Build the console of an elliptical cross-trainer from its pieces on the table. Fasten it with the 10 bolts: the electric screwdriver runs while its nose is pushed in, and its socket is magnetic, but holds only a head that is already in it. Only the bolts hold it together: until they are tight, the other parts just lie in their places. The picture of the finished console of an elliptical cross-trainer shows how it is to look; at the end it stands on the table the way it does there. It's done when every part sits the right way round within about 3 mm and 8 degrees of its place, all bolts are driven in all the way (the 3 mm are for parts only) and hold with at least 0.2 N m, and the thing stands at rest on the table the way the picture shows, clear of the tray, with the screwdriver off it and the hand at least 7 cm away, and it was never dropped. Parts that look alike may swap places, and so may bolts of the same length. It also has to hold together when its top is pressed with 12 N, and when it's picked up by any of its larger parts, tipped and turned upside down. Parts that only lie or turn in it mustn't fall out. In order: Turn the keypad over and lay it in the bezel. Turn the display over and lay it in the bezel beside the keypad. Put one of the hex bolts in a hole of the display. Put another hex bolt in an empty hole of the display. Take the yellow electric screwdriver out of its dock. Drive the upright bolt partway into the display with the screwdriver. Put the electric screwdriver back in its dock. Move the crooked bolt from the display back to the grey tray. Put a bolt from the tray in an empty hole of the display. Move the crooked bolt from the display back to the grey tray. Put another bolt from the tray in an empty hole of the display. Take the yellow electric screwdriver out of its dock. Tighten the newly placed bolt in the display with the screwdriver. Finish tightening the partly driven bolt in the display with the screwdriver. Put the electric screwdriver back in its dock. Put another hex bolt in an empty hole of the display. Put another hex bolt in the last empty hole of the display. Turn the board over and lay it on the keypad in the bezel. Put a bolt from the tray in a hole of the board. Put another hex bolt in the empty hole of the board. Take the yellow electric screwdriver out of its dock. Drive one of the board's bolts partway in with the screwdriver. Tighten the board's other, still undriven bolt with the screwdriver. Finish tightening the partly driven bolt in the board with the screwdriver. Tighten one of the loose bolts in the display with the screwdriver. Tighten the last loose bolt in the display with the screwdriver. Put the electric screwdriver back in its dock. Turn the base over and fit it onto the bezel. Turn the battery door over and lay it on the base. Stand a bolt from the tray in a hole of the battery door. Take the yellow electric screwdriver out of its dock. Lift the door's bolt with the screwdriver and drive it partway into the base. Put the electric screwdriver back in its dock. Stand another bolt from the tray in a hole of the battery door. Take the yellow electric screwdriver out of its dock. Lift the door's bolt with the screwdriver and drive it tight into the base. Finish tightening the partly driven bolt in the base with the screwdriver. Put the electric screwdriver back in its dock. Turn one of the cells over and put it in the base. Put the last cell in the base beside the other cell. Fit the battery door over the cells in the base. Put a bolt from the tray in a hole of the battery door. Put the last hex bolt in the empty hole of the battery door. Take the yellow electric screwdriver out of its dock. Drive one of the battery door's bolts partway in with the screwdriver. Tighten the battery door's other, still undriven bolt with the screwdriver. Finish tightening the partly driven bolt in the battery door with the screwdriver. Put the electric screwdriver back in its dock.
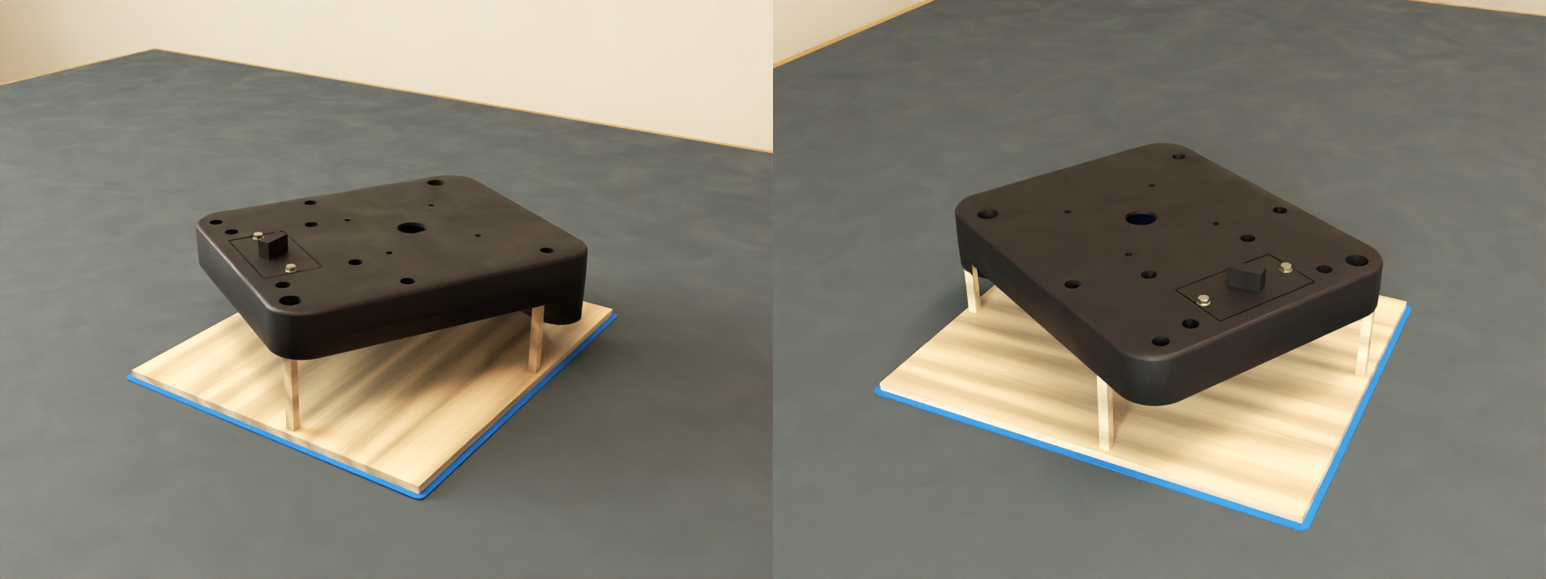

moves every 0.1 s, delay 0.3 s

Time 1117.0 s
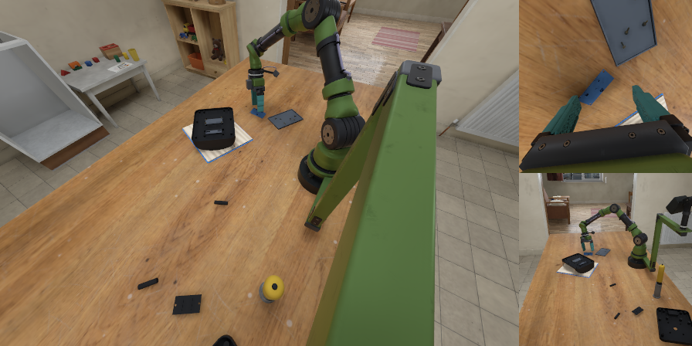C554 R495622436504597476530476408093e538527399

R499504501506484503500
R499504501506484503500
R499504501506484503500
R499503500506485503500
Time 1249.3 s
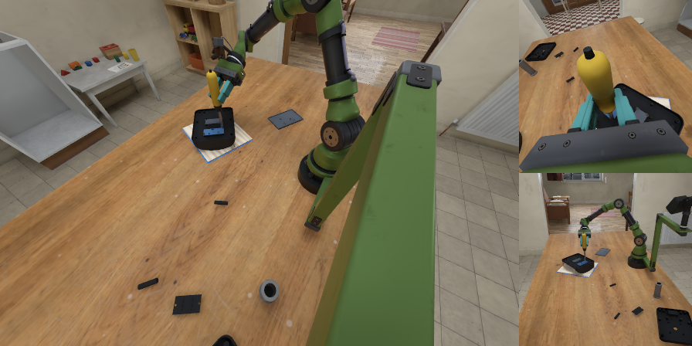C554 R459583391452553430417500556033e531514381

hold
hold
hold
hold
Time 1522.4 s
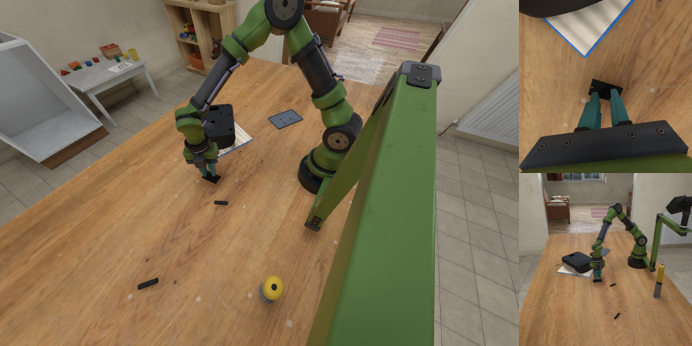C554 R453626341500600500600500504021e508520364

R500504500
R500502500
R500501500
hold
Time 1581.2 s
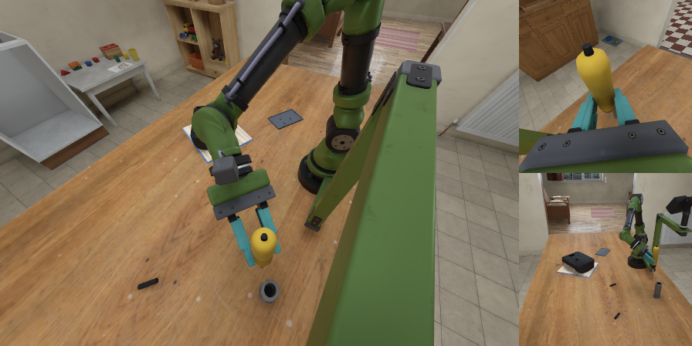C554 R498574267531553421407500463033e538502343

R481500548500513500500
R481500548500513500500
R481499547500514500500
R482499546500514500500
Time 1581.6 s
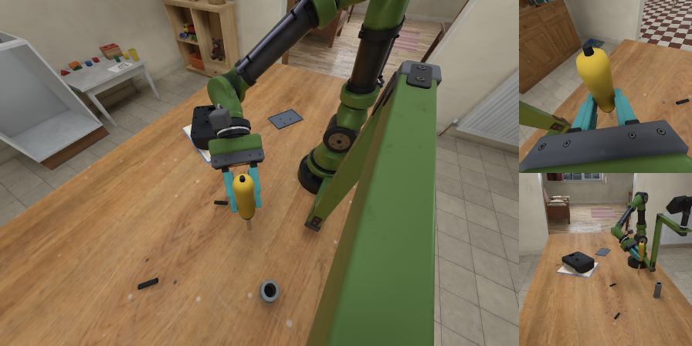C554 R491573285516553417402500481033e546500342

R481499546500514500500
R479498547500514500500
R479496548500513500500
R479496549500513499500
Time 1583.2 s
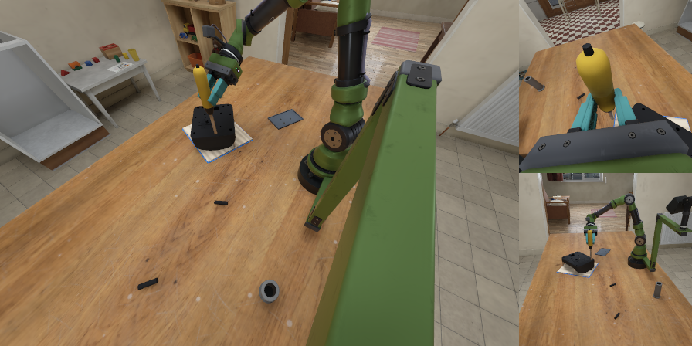C554 R456571371449553432421501561033e537504362

R491507527501508501500
R494509515500505501500
R497509506500502500500
R499508502
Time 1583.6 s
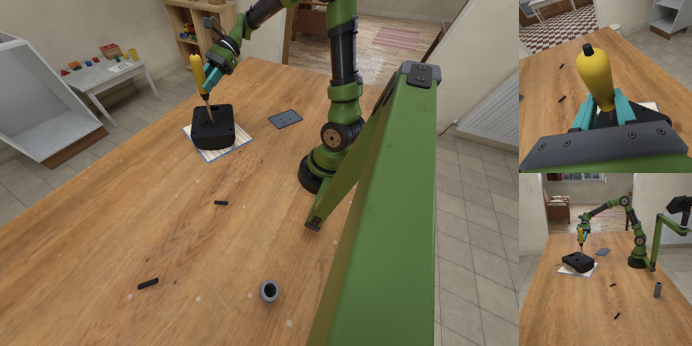C554 R450571389438553443433501574033e534508369

R500505500
R500503500
hold
hold
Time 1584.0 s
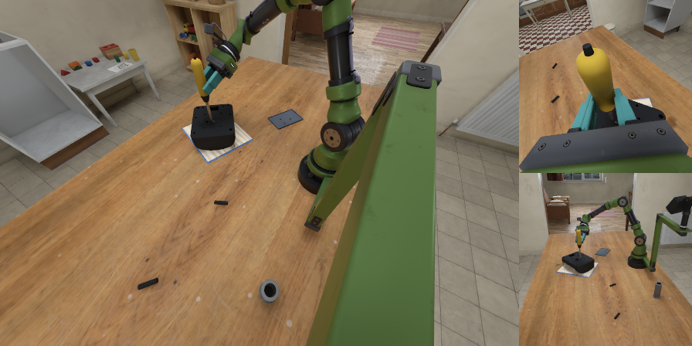C554 R449575392436553445435500576033e532510372

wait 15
R500500501
R501501504
R502503507
R502504507
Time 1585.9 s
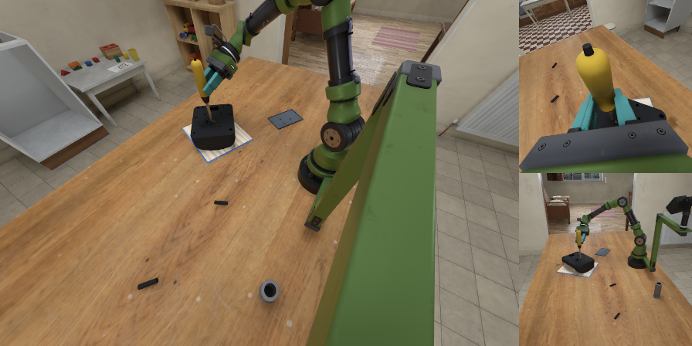C554 R449576392436553445435500576033e532510373

R501504505
R500504503
R499503501
R500502500
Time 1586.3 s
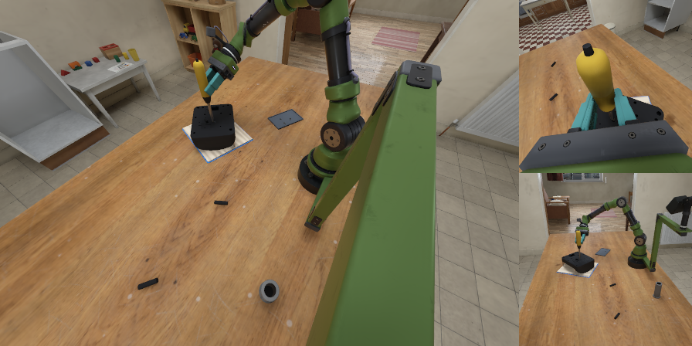C554 R449578395436553445435500576033e532511374

R501502501
R501503501
hold
R501504500
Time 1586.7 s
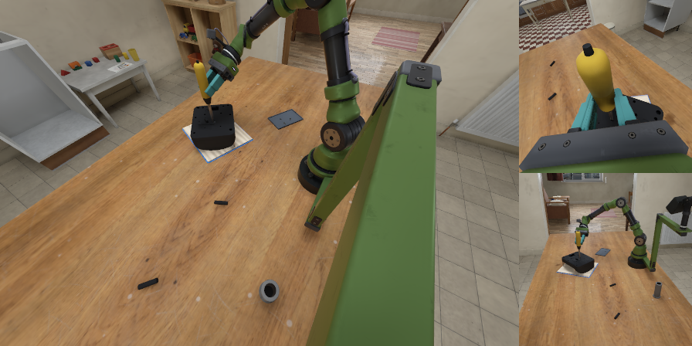C554 R449579395436553445435500576033e531511375

hold
R501504501
hold
R500501500
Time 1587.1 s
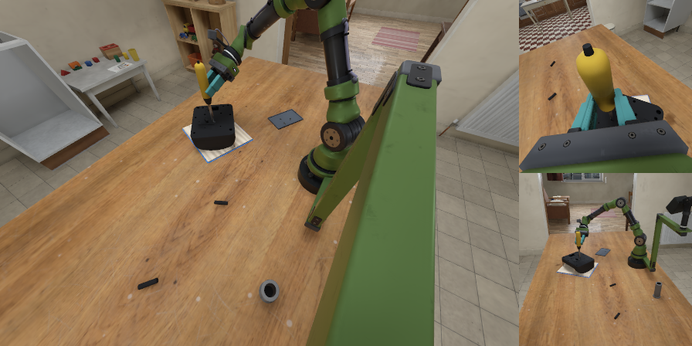C554 R449579395436553444435500576033e531512376

R500500500
hold
hold
hold
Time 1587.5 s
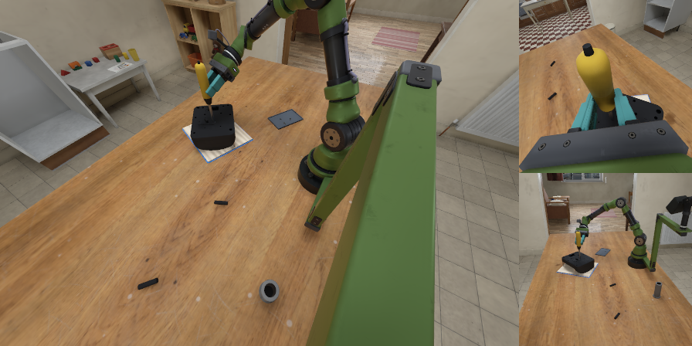C554 R450579396436553444435501576033e531512376

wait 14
R500499500
R500495500
R499491500
R499488499
R498489501
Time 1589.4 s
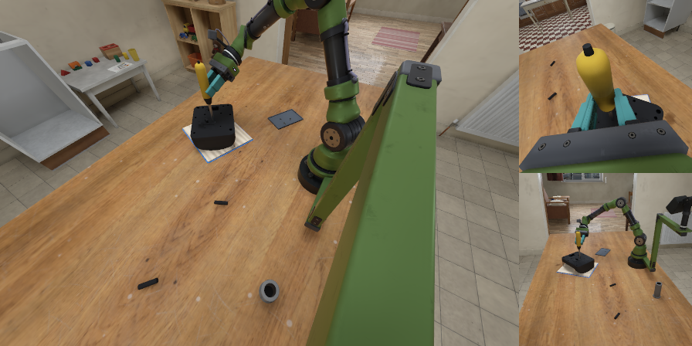C554 R450579396436553444435501576033e531512376

R496492504
R495495506
R494497507
R495500505
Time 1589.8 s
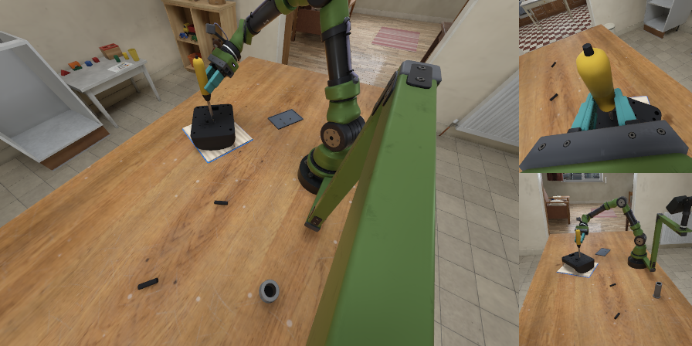C554 R449575396436553445435500576033e531511375

R497501503
R499501501
hold
hold
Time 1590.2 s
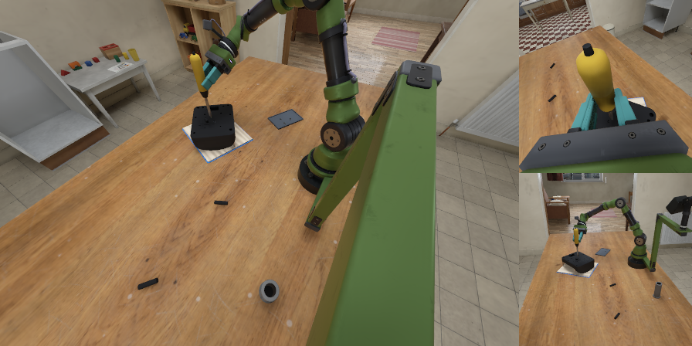C554 R447574398436553445435501576033e530512376

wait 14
R501499500
R504499498
R508498495
R515497489
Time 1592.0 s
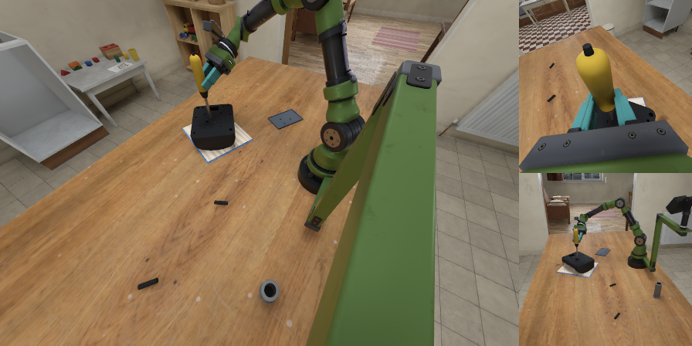C554 R447575398436553445435500576033e530512376

R523497483
R531498479
R534498477
R529499481
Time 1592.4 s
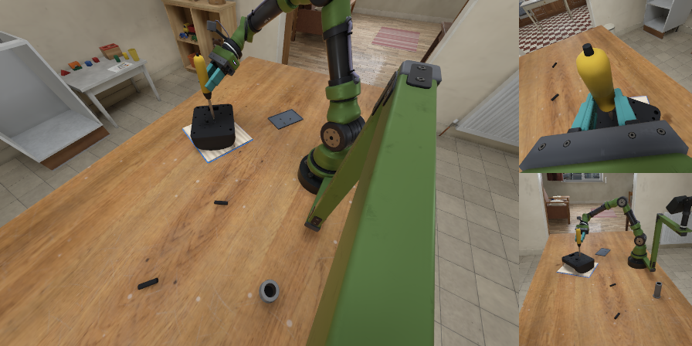C554 R452574395436553445435500576033e533510374

R521499486
R513500492
R508501495
R505501497
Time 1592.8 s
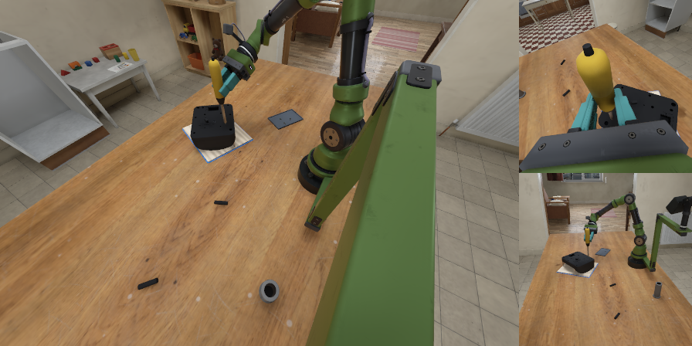C554 R465574386436553445435500576033e541504364

R503502498
R502505499
R501507499
R501508500
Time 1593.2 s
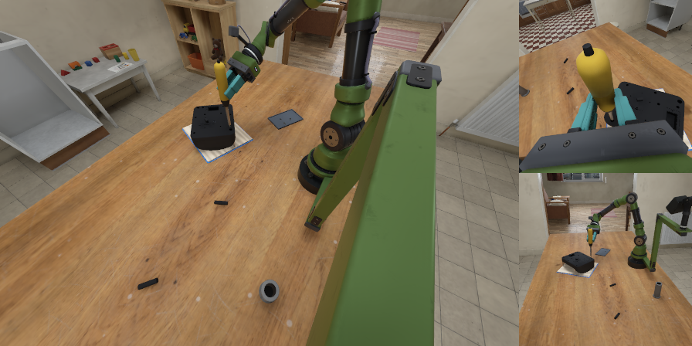C554 R468574384436553445435500576033e543503361

R501507501
R500505501
R500503500
R500501500
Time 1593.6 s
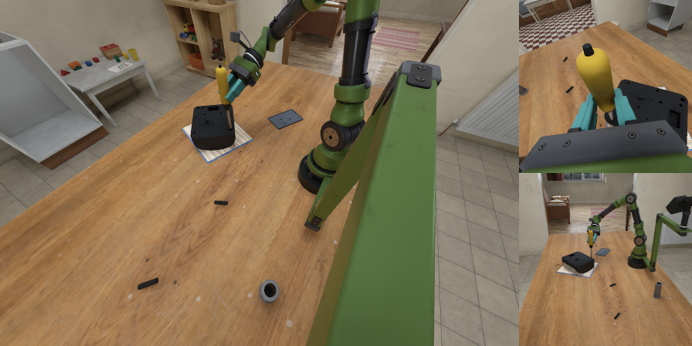C554 R468578384436553445435500576033e542504362

hold
hold
hold
hold
hold
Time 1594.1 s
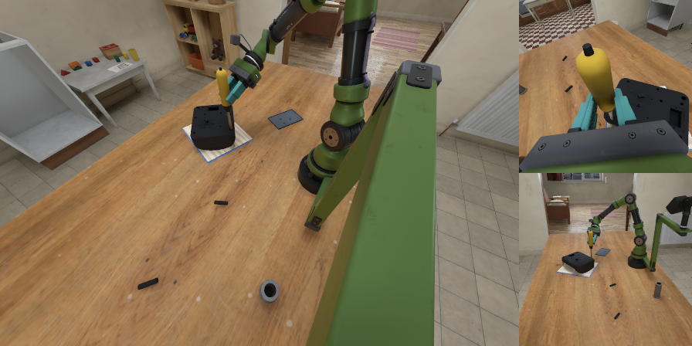C554 R468579384436553445435500576033e542504363

hold
hold
hold
hold
hold
hold
hold
hold
hold
hold
hold
hold
hold
hold
hold
R499499500
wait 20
R500500501
R500502501
R501503500
R500502500
hold
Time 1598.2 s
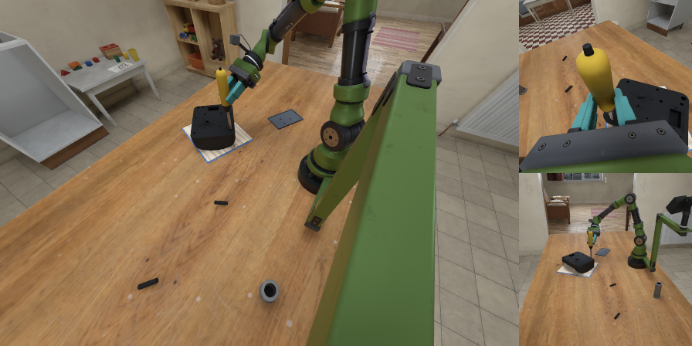C554 R468579384436553445435500576033e542504363

R500501500
hold
hold
hold
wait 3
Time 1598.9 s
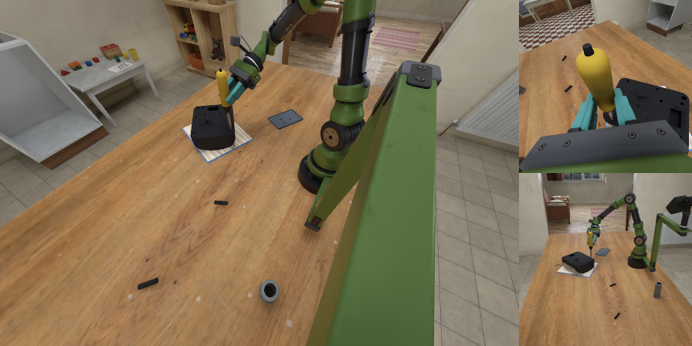C554 R468580384436553445435500576033e541504364

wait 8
R500502499
R501502499
hold
hold
R500501500
hold
R500502500
hold
hold
hold
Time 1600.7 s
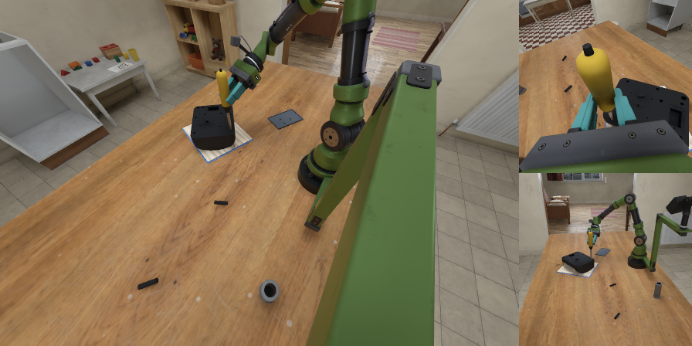C554 R468580384436553445435500576033e541504364

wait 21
R500502499
R500502498
R500501498
hold
R501502499
hold
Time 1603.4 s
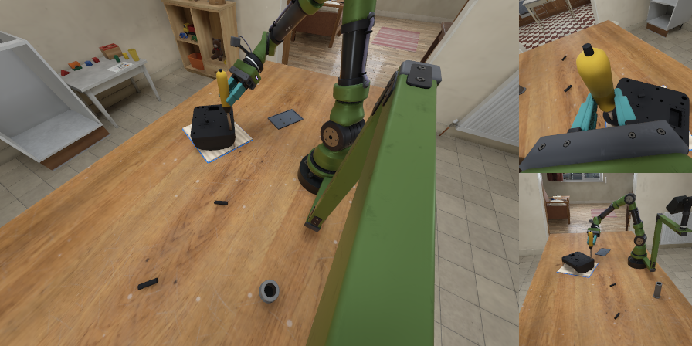C554 R468580384436553445435500576033e541504364

hold
R500502500
hold
hold
hold
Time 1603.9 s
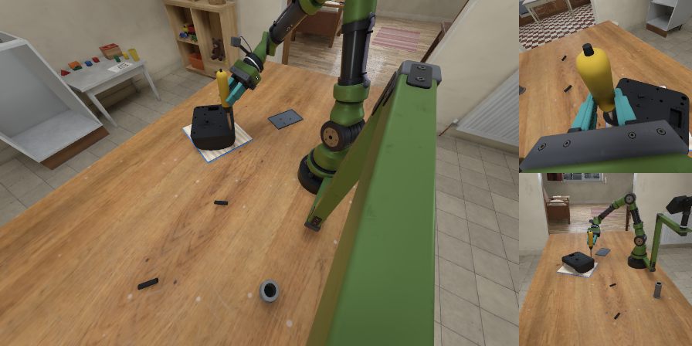C554 R468580384435553445435500576033e542504364

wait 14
R501502499
hold
R501501499
R501501500
hold
R501502501
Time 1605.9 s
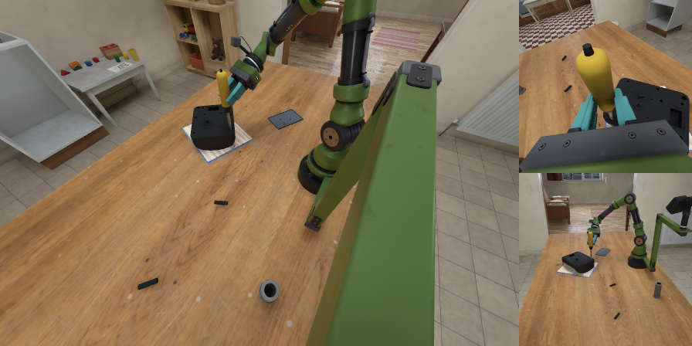C554 R468580384435553445435500576033e541504364

R500502501
R499502501
R499501500
R500501499
hold
